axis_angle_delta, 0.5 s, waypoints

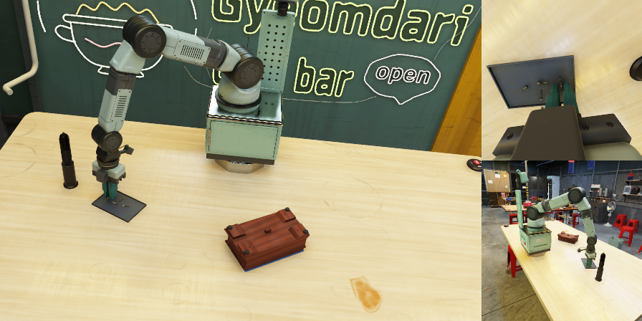R 284 -417 776, 4 -1 -100, -38 -93 0, 11. Camera 1511 -35 1917, -79 2 -61, -4 99 9

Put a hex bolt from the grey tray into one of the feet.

position: 0.0 0.0 0.0; rotation: -0.89 -0.23 0.39 0.1; gripper: 0.0
